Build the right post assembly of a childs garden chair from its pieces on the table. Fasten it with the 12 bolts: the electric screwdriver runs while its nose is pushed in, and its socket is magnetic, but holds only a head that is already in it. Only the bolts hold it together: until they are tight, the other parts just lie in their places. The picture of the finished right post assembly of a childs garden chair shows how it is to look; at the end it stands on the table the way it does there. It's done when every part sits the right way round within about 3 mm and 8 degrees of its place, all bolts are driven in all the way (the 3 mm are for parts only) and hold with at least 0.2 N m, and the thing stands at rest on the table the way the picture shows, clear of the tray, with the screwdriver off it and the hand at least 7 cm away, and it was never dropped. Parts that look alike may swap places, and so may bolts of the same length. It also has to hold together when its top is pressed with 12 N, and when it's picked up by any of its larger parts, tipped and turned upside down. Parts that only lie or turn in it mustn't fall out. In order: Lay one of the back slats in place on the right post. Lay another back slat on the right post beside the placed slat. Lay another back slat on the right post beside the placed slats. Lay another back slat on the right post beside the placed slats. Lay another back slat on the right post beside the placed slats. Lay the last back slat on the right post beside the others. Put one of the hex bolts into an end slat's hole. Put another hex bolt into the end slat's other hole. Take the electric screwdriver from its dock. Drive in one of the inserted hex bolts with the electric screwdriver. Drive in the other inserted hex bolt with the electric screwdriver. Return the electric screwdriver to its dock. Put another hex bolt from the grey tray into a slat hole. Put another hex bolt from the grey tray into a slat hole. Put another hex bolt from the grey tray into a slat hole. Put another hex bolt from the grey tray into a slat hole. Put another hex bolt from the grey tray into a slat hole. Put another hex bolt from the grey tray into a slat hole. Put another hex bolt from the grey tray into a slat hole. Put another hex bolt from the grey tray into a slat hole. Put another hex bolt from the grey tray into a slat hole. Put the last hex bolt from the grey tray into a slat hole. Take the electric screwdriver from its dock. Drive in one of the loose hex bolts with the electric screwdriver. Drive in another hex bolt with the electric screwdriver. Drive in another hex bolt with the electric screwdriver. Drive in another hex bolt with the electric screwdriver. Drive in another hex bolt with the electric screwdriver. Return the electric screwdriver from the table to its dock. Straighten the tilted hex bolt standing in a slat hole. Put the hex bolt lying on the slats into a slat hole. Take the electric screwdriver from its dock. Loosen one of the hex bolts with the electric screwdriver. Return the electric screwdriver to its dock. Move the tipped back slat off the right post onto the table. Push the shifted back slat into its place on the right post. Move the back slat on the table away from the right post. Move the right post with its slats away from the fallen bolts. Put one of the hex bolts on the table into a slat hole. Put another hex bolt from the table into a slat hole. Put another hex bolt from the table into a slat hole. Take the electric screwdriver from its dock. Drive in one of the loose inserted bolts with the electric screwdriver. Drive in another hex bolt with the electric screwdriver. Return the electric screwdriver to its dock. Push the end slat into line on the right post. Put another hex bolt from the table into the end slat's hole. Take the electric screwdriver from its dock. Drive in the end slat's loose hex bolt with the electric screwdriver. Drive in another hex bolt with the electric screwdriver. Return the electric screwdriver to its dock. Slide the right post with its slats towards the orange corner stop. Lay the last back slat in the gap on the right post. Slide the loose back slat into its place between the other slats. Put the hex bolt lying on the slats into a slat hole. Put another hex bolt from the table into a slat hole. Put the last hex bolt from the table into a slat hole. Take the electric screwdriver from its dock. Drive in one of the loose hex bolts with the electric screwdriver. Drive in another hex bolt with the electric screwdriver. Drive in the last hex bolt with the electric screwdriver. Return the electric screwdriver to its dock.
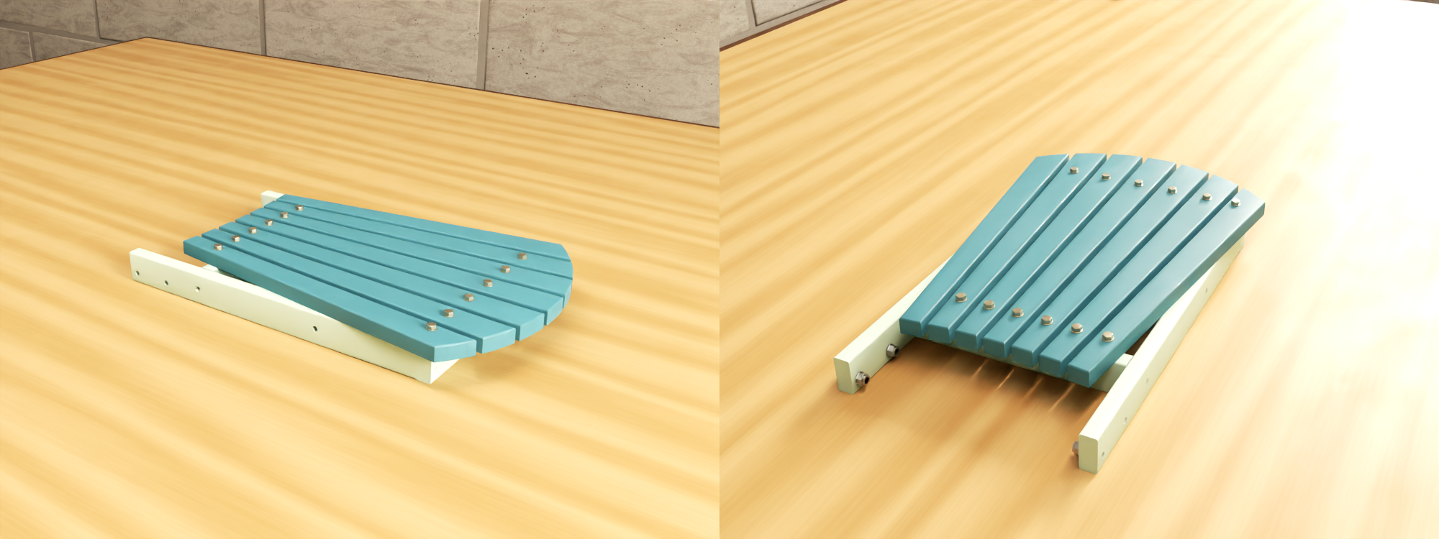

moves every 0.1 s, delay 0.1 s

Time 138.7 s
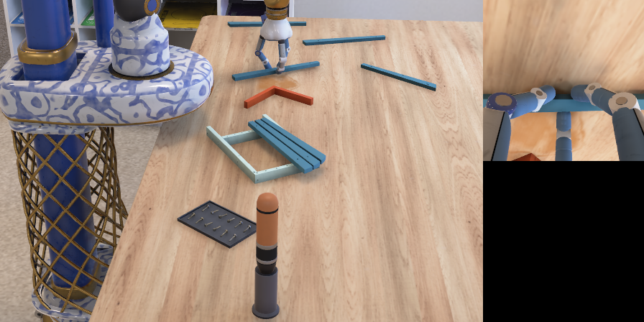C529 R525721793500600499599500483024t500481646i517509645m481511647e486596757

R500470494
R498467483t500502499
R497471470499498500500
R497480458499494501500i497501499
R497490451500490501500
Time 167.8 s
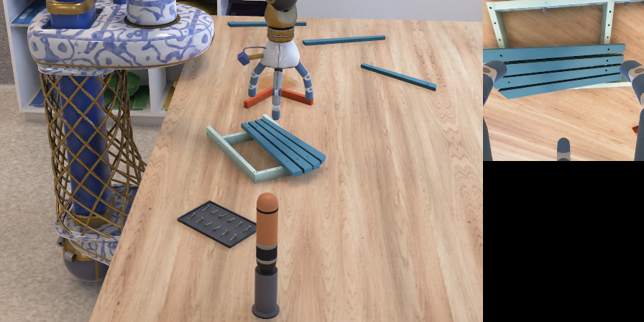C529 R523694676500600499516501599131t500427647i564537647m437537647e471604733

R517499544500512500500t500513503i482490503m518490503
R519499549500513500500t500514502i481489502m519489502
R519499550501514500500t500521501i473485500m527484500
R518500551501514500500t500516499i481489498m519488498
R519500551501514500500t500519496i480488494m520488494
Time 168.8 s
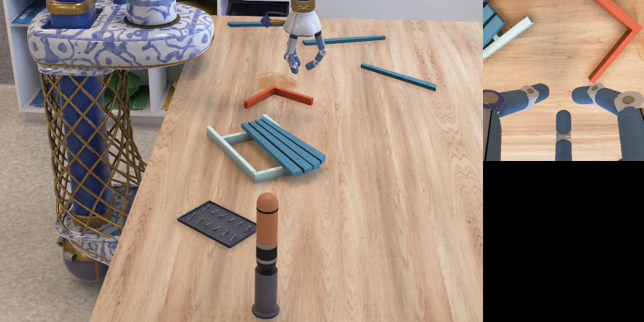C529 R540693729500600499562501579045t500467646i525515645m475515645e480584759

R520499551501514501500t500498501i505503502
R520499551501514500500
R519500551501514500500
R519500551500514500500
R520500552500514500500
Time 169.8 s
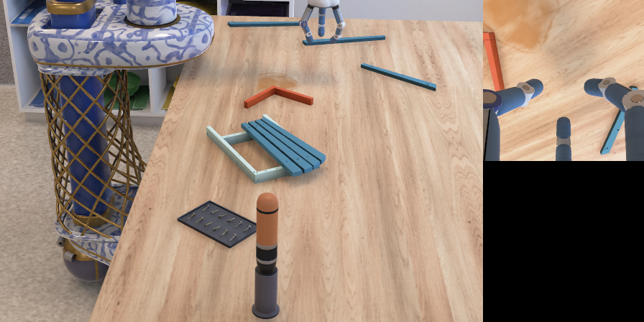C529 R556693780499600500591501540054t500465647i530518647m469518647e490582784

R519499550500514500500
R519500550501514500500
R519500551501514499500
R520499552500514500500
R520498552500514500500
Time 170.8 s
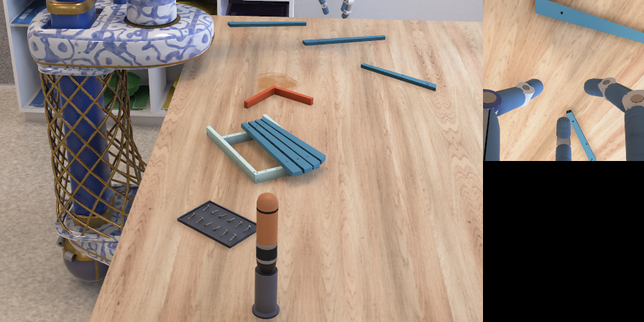C529 R573693834499600500600501490054t500465647i530518647m469518647e502594813

R514500539500510500500
R512500535501509500500
R511500529501508499500
R509499525500507499500
R508499522500506500500
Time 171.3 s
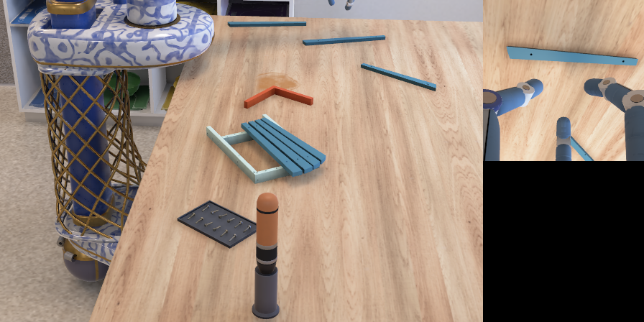C529 R579692852499600500596501473054t500465647i530518647m469518647e506605824

R507500517500505500500
R504500510
hold
hold
hold
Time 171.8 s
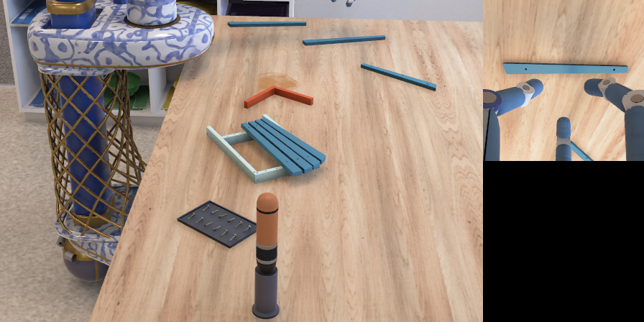C529 R581692859499600500595501468054t500465647i530518647m469518647e508612828

hold
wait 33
R500502500
R501510500
R501520500500501499500
R501529499
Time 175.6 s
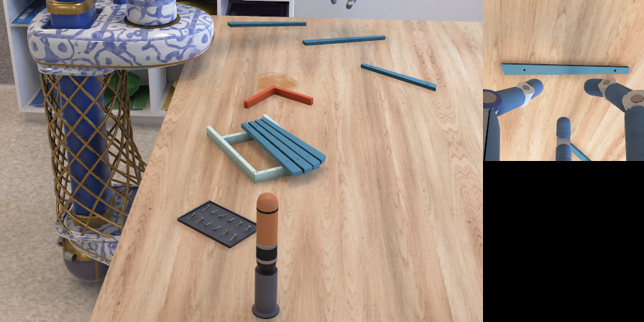C529 R581697859499600500594501467054t500465647i530518647m469518647e508613828

R500534500499502500500
R500536500
R500535500
R501531500
R501527500
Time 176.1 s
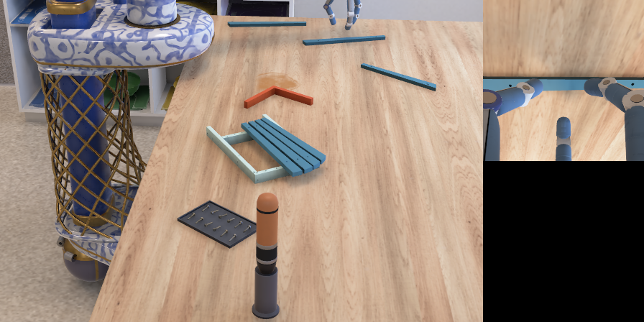C529 R581713858499600499594501465054t500465647i530518647m469518647e511621830

R500523500
R500519499
R500514500
R500510500
R500505500
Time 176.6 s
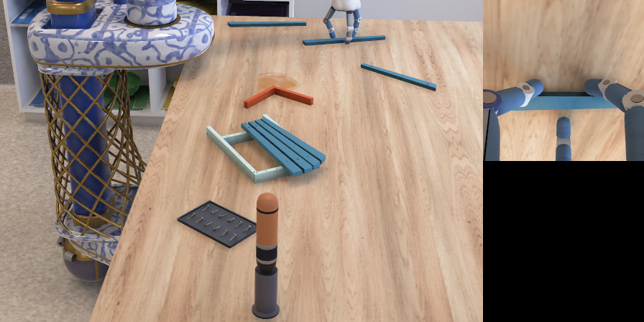C529 R582723859499600499594500466054t500465647i530517646m469518647e513628831

hold
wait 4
Rt500506500i496498500m505497500
Rt500511500i491495500m510494500
Rt500512500i490494500m511494500
Rt500512500i490494500m511494500
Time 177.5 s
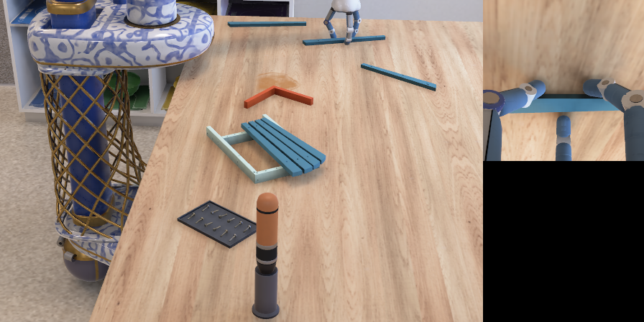C529 R582723859500600499594500466046t500470647i528516646m473516647e513628831

Rt500506500i494497500m505497500
Rt500505500i496498500m505497500
Rt500503499i499499500m503498499
Rt500505498i496498498m506496497
hold
R500502500t500505498i496498498m506496497
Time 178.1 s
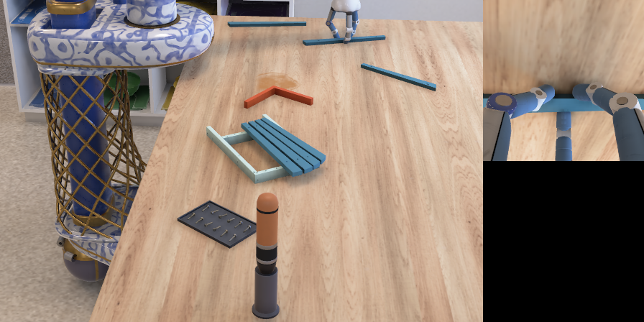C529 R581723858499600499594500465025t500480647i518510646m482511647e513628831

hold
hold
Ri497500500
hold
Rm506495498
Ri497501499
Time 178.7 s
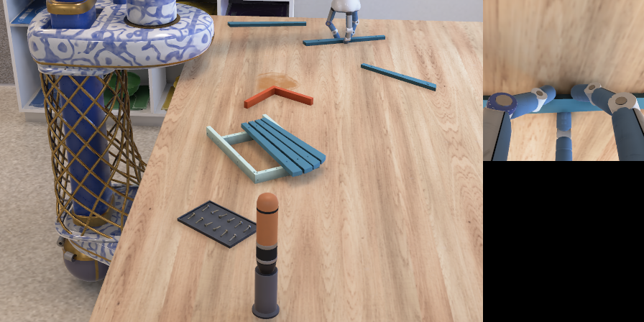C529 R581724858499600499594500466024t500481646i517509646m482511647e513628831

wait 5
R500501500
R500500500
R500499500i497502499
R500497500
R500493498
R498487496
R495478492i497498499m507496497
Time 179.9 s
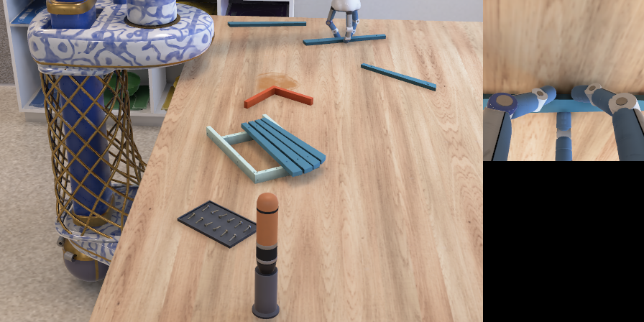C529 R581722858499600499594500466024t500482646i516510646m481511647e512626830

R493468487
R489465479500501500500
R484467470i497500499
R480474462i497501499m506495497
R477483455
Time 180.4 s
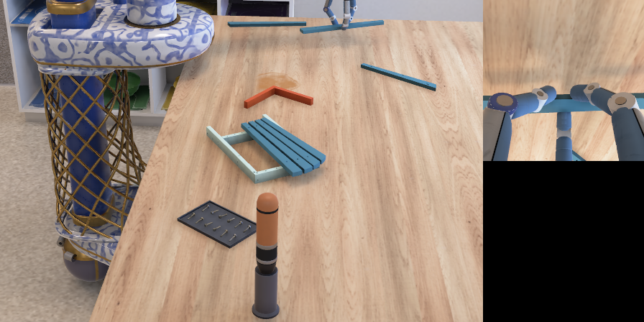C529 R577708849500600499594500465023t500482646i517508645m481512647e508609825

R475492452500501501500
R474496451
R474498450
R474498450499501501500
R474498451i497502499
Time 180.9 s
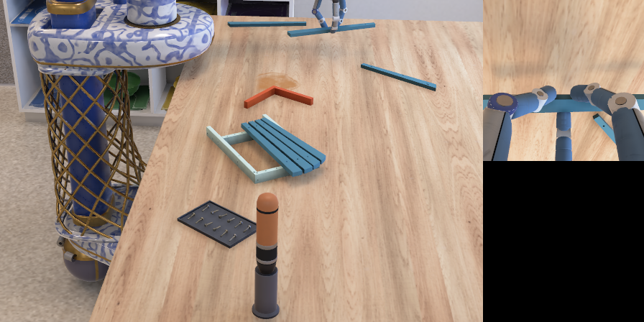C529 R565703821500600500593500464023t500482646i516508645m481511647e500591809

R474498451500501501500
R475499451
R475500451500501500500i497501500
R474500451
R474499451500501501500
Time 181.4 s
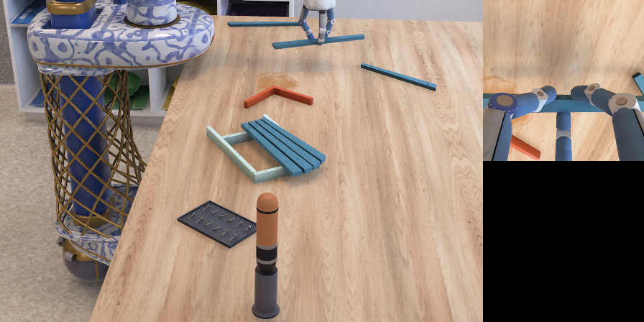C529 R553703795501600500593500462023t500482646i516509645m481511647e493583796

R474498450
R474498452500501501500
R474498452i497501499
R475498453500502500500
R476498454
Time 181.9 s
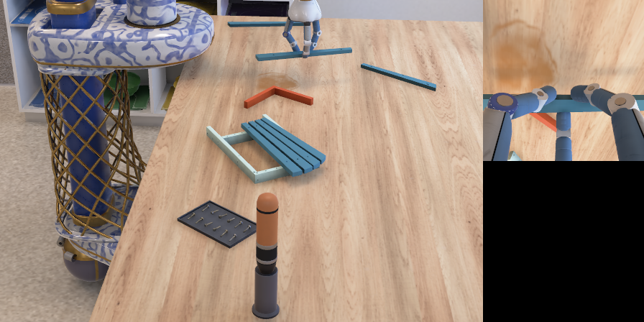C529 R541702769500600500592500461023t500482646i516509646m481511647e487579784

R477498457
R479499460
R481499464500501501500
R483499469
R486499474
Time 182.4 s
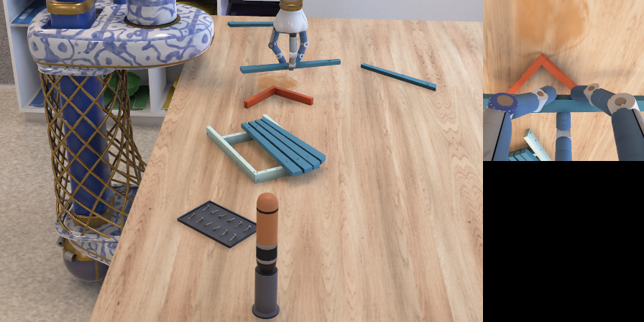C529 R531702748500600501591501459023t500482646i516509646m481511647e482579774

R488499478
R491500481
R494500487499501500500
R497500494
hold
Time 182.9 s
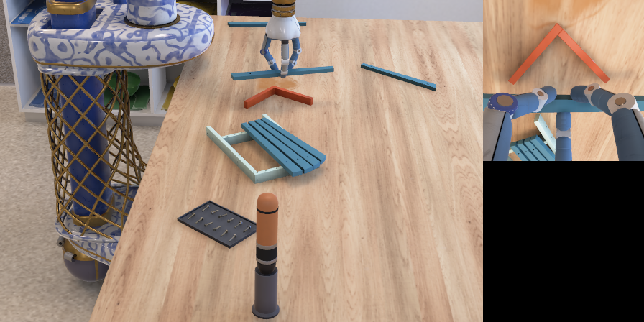C529 R527702738500600501591501459023t500482646i516509646m481511647e481579770

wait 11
Rt500502499
hold
hold
hold
hold
R500504500
R500512500m507496497
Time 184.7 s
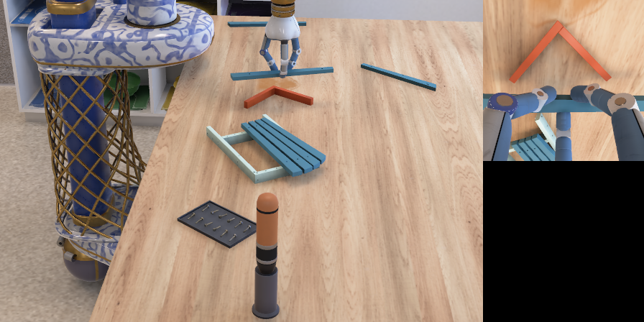C529 R526702738500600500591500458023t500482646i516509645m481511647e481580770

R499519500
R499523500500499500500
R499523500
R500521500
R500517500
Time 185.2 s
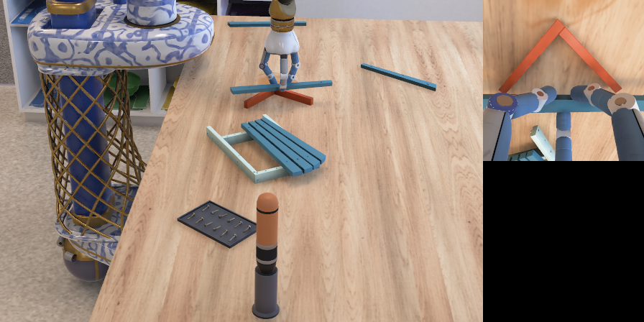C529 R526712738499600500591501459023t500482646i516509646m481511647e486584767

R500514500
R499512500
R499509500
R499505501t500501500i499501500m503498499
R500502501t500499500i499500500m499500500
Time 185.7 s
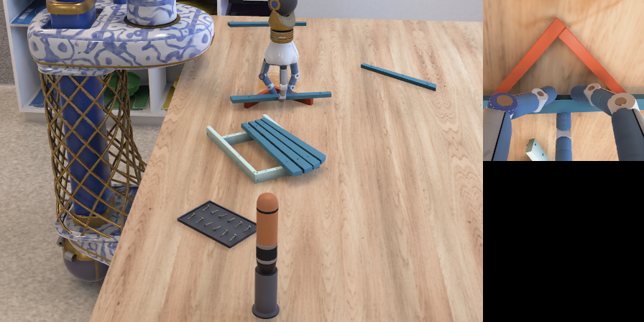C529 R526719738500600500591500459023t500482646i516509646m481511647e489588765

Ri501501500
R500501501t500498500i502501500m499501500
Rt500497500i503502500m499501500
Rt500496500i503502500m497502500
Rt500494500i504503500
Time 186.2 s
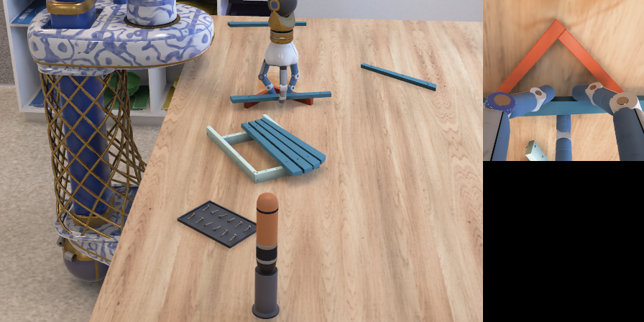C529 R526719738500600500591500459029t500479646i519510646m478513647e489589765

Ri504503501
Rm500500499
hold
Rt500498500i502501500m500500499
R500497499505500500500t500495501i505503500m496502500
R500494499512500501500t500498500i502501500m498501500
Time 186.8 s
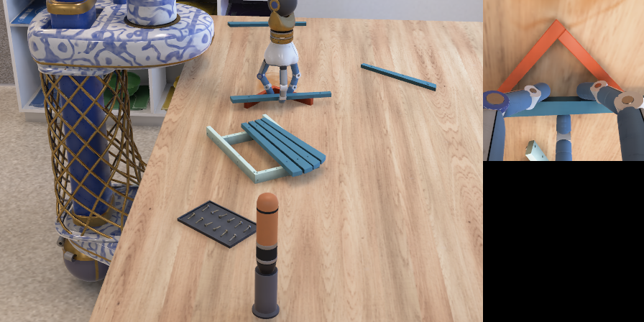C529 R526719738499600501591501459038t500473646i523513646m477514646e489589763

R500494497517501501500t500495500i505503500m495502500
R500496497519500501500t500496500
R500499496520500501500e489521465
R501502495520500501500m499501500
R500504495519500501500
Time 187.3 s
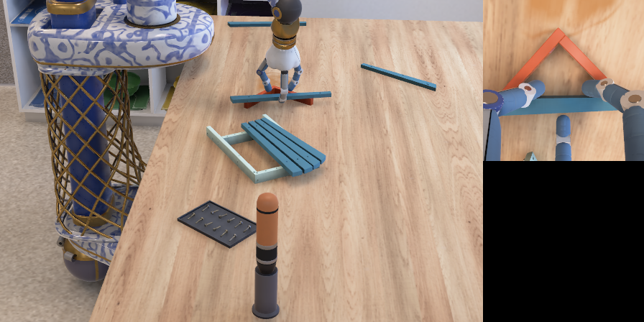C529 R526717738496595531591517461049t500467646i528517646m472516646e484597747

R500505496518500501500
R500504499515500500500
R500504501512500500500
R500503505508500500500
R499502507
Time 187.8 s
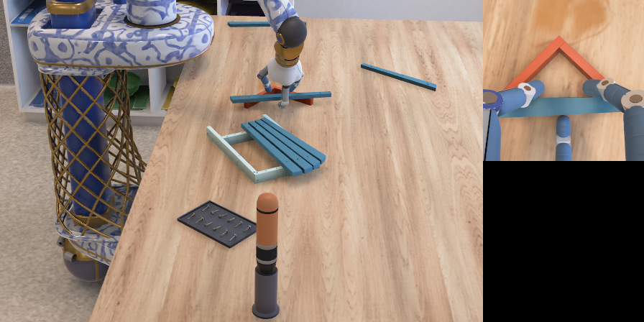C529 R526719738493583555590529468050t500467646i529517646m472516646e484609738

R499500507
R499499506
R500497504
R500494503
R500492502
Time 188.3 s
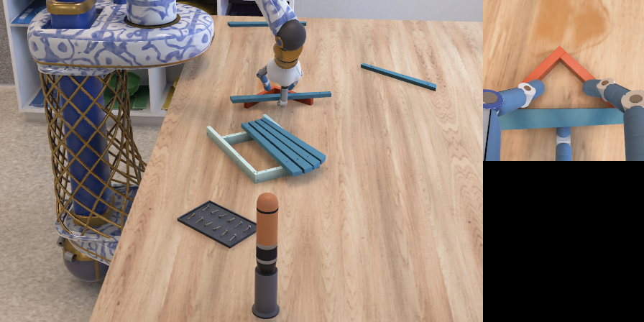C529 R526718741493583556590529468050t500467646i529517646m472516646e484607739

R500492502
R500493502
R500493502
R500494503
R500495504
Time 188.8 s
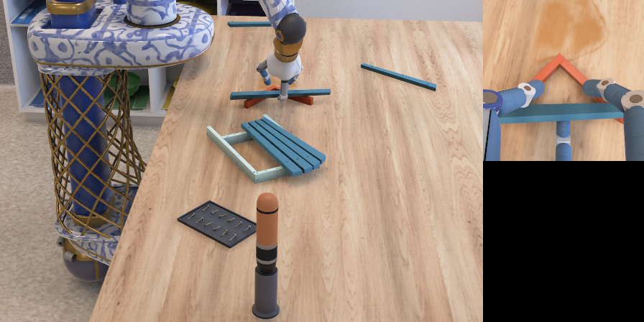C529 R526715741493583556590529468050t500467646i529517646m471516646e483605740

R500497505
R500498505
R500502503
R499506500
R499509498
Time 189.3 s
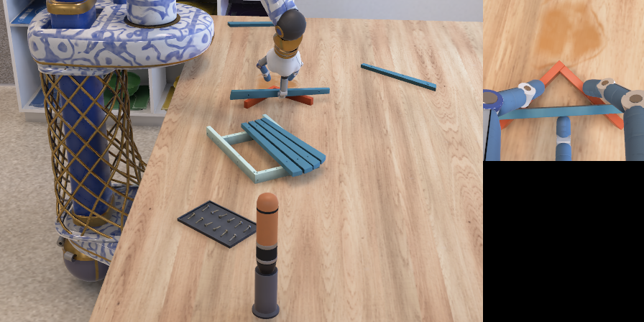C529 R526714744493583556590529468050t500467646i529517646m471517646e483604741

R500510498
R500510500
R500508502
R500505504
R500502506
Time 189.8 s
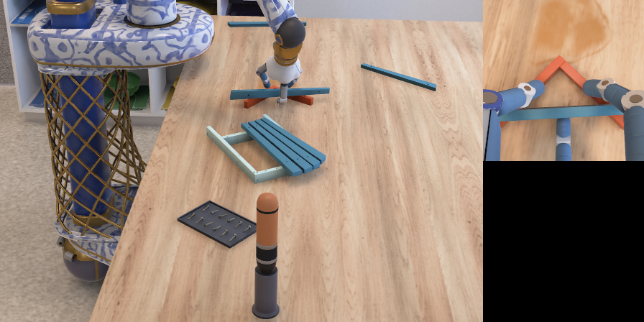C529 R525719744493582556590529468050t500467646i529517646m471516646e484607740

R499500506
R499498505
R500497503
R500496502
R500495502
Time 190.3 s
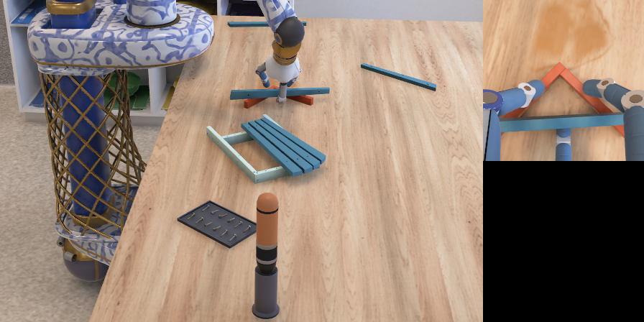C529 R525719746493583556590529468050t500467646i529517646m471516646e484605740

R500494501
R500494501499500500500
R500494501498500500500
R500492501495500500500
R500490500491500500500
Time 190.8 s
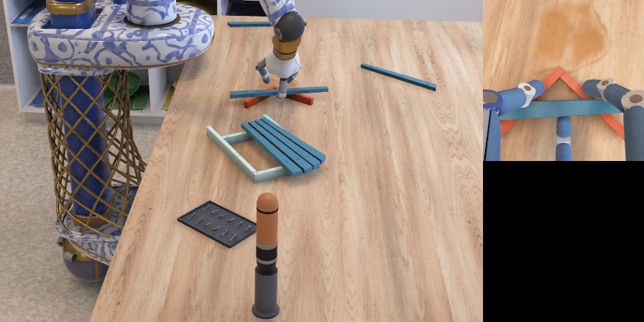C529 R525716747493583555590528468050t500467646i529517646m471517647e483603742

R500487501487500499500
R499484503484500499500
R499487503487500499500
R500493502
hold
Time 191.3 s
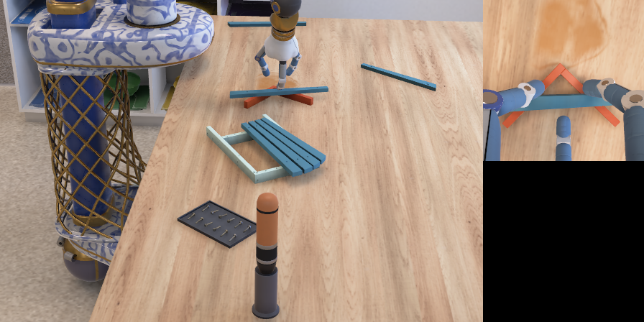C529 R525710747496593536591519462050t500467646i529517646m471517647e481590753

hold
hold
hold
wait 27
R500499500499500500500t500498500i502501500m498501500
R500493500496500500500
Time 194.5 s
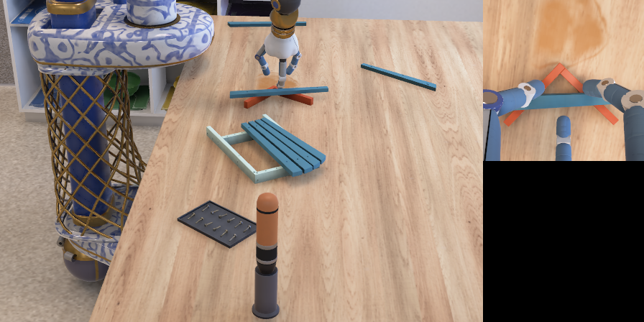C529 R525709747496594535591518462051t500467646i529517646m471517647e481589753

R500485499493500500500
R500477499490499499500
R500473499488499499500
R500472499488499499500
R501473499488500500500
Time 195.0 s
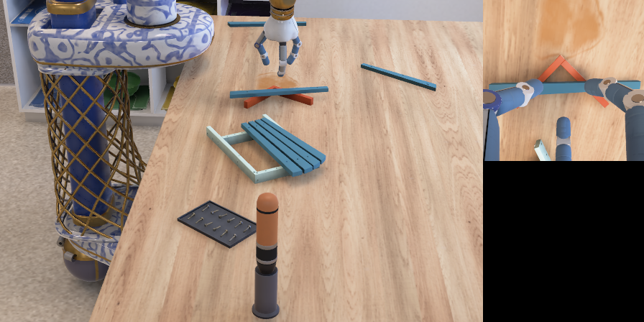C529 R525700746498598520591510461054t500465646i531518646m470518647e478581762

R500476498489500500500
R501479499491499500500
R500483499492499500500
R501486499494500500500
R500491499496500500500
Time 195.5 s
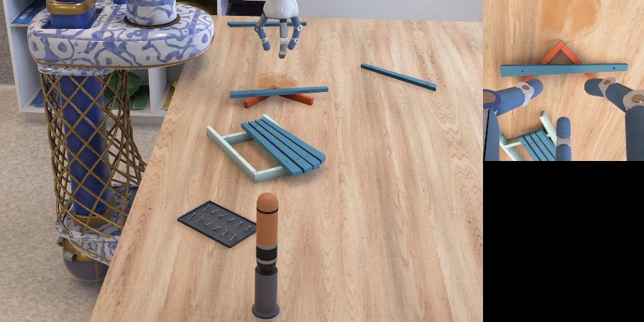C529 R526689745500600503592501461054t500465646i531518646m470518647e472573774

hold
R500500500
hold
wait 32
R500501500t500502500i498499500m502499500
R500508501t500505500i496498500m504498500
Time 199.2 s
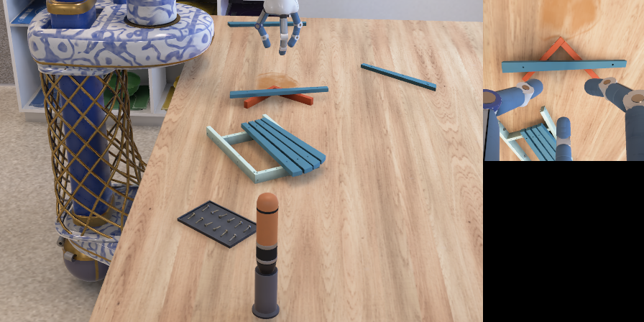C529 R526687745500600500592500460054t500465646i531518646m470518647e471572776

R499517502
R499527502499500500500t500504500i496498500m504498500
R499534502499499500500t500505499i493496498m507496498
R499536503499499500500t500512496i485491494m515491494
R499535502t500499500i500500501m500500501
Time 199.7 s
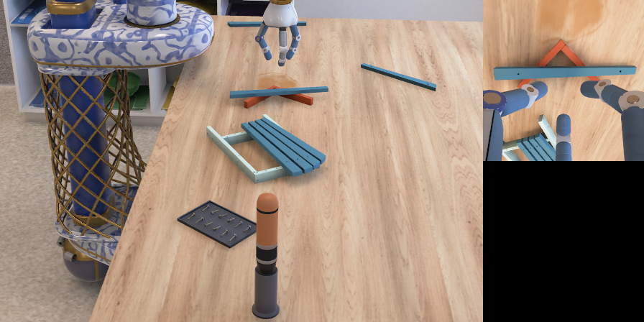C529 R525698745499600500592501461042t500471646i525515646m475515646e477576773

R500532502
R500529502t500494502
R500524502t500498501m497502501
R499519501
R500515500
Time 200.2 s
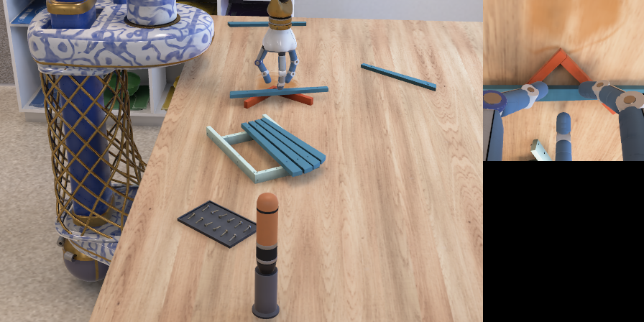C529 R525714747499600499592500461041t500471646i525514647m476514647e486583769

R500511499
R500506499
hold
hold
hold
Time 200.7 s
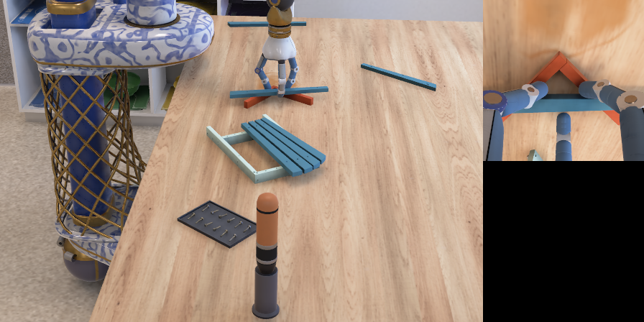C529 R525718746500600499592500461041t500471646i525514646m475515647e488586767

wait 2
Rt500504500i497498500m504497499
Rt500509500i492496500m505497499
Rt500510500i491495500m505497500
Rt500505500i496498500m504498500
Rt500503500i496498500m504498500
Ri499500500m503498499
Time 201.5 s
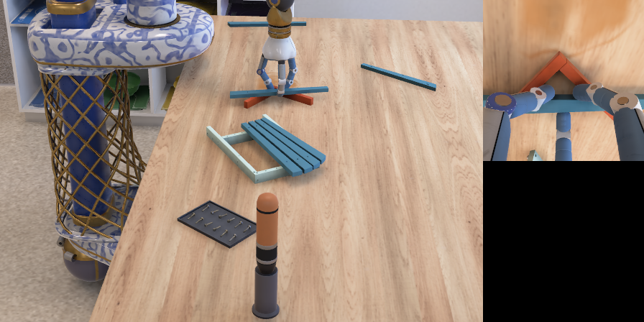C529 R525719746500600499592500461026t500480647i518510646m480512647e488586767

Rt500504499i497499499m505497498
hold
Rt500504499i496498499m506496498
Rm505496498
Ri497499499
Rt500503498i498500499
Ri498501499
hold
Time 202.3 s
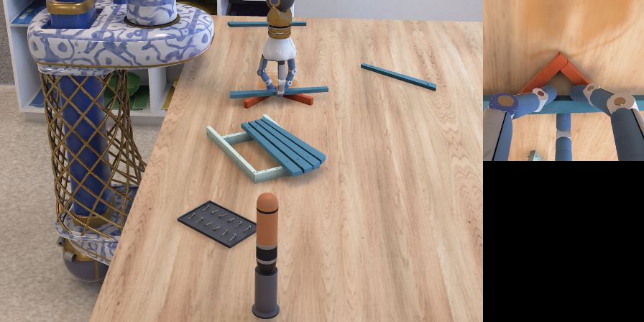C529 R525719746499600499592500461023t500482646i516508646m481511647e488586767

Rt500503499
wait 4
Ri498502500m505495498
R500499500
R500498500
R500497500m505495497
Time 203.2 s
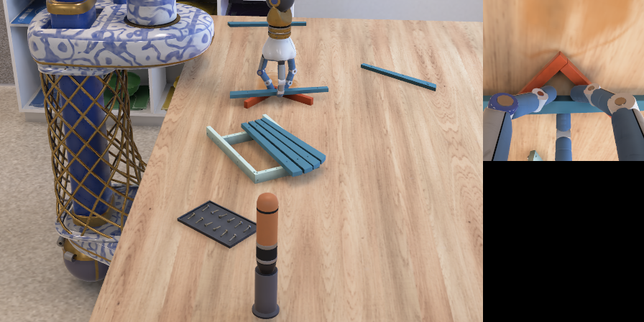C529 R525719746500600499592500461023t500482646i516509646m481511647e488586767

R500496500i497498499m506497498
R499492498
R498486495
R497478489
R496473482500499500500i497501499
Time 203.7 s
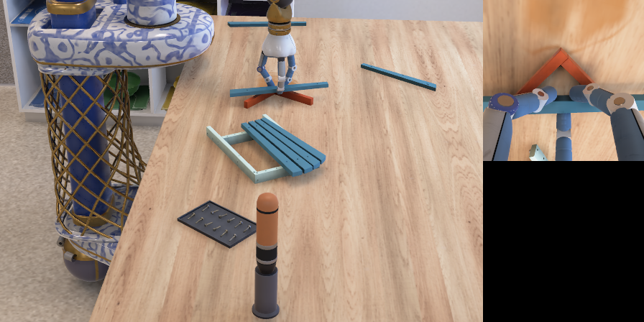C529 R525714745500600499592500461022t500483646i516508646m481512647e484583768

R492474471500491500500
R489479461500481500500
R488487455500472501500
R487494452500467501500
R486499450500465501500
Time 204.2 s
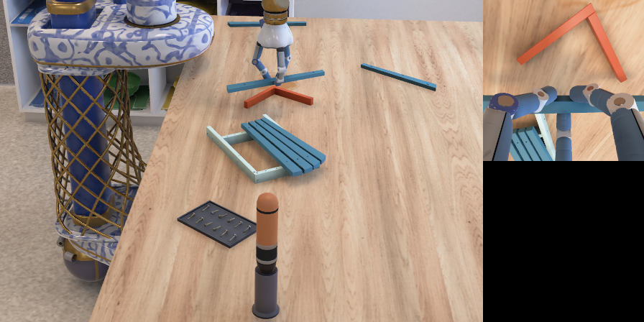C529 R521704727500600499600500491022t500483646i515508645m480512647e475582758

R485500449500465500500m506496497
R486499450500465500500
R487499450500465500500
R487499450500465500500
R486500450499465500500
